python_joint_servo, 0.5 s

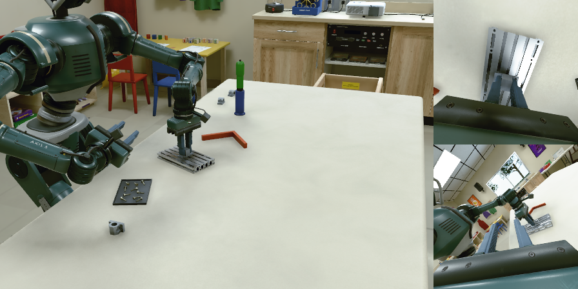R joints 60 77 -87 99 4 71 -89, 381 -225 213, -1 100 9, 86 5 -50, 36. L joints 67 25 -84 101 68 -90 -128, 414 61 40, 0 0 -100, -38 -93 0, 19. Torso joints 355. Base. Camera 1052 -1245 682, -34 85 -39, 93 37 -1
right.servo_j([1.041, 1.339, -1.519, 1.724, 0.071, 1.233, -1.548])
right.gripper.move(0.036)
left.servo_j([1.164, 0.443, -1.470, 1.760, 1.195, -1.566, -2.229])
left.gripper.move(0.019)
torso.move(0.355)
base.move(0.000, 0.000, 0.000)

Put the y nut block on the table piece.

right.servo_j([1.042, 1.342, -1.518, 1.709, 0.058, 1.244, -1.551])
right.gripper.move(0.043)
left.servo_j([1.161, 0.442, -1.472, 1.758, 1.191, -1.563, -2.230])
left.gripper.move(0.033)
